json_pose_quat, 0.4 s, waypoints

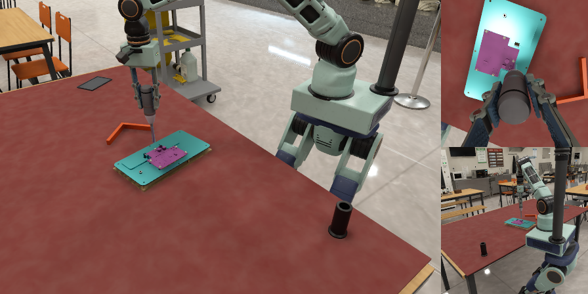R 479 -394 207, 0 1 -100, 52 -85 -1, 36. Base. Camera 1048 390 671, -63 -54 -56, -65 76 -1
{"arm": {"position": [0.479, -0.394, 0.207], "rotation": [0.005, -0.962, -0.272, 0.001], "gripper": 0.036}, "base": [0.000, 0.000, 0.000]}

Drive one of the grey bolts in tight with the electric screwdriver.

{"arm": {"position": [0.476, -0.374, 0.207], "rotation": [-0.050, -0.961, -0.271, 0.005], "gripper": 0.020}}
